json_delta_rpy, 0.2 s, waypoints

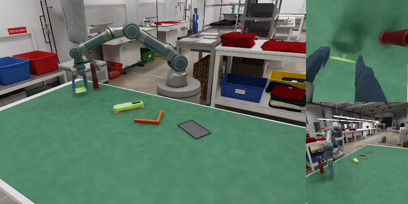R 508 -473 63, -11 1 -99, -85 52 10, 70. Base. Camera 1442 656 588, -77 -48 -43, -52 86 -2

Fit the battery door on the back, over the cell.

{"arm": {"position": {"x": -0.7, "y": 8.9, "z": 0.0}, "rotation": {"roll": -1.4, "pitch": 1.1, "yaw": -4.1}, "grip": 0.74}, "base": {"forward": 0.2, "left": -0.8, "turn_left": 0.0}}
